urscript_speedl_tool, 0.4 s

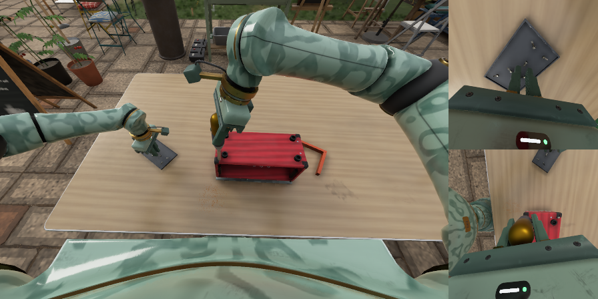R -21 300 241, -34 94 -5, -16 0 99, 34. L -301 558 348, 0 100 0, -15 0 -99, 11. Base. Head 0 57. Camera 590, 0 84 54, 100 0 0

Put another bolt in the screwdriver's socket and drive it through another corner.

speedl(in_tool([-0.002, 0.002, 0.002, 0.00, 0.00, 0.00]), a=5) # right
rq_move(200) # right
speedl(in_tool([0.000, 0.000, 0.000, 0.00, 0.00, 0.00]), a=5) # left
rq_move(229) # left
set_base([0.000, 0.000, 0.000])
set_head([0.00, 0.00])
